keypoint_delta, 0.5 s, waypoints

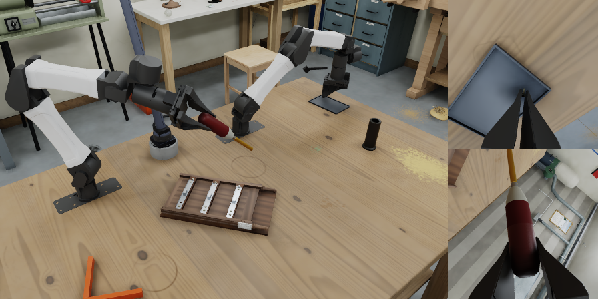R -47 503 839, 94 26 -23, 35 -63 69, 35. L 422 760 1484, 0 100 0, 36 0 93, 6. Camera 782, -1 58 82, 100 2 0

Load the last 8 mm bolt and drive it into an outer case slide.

R500500500501497503498503496 L500503496509500490494500512
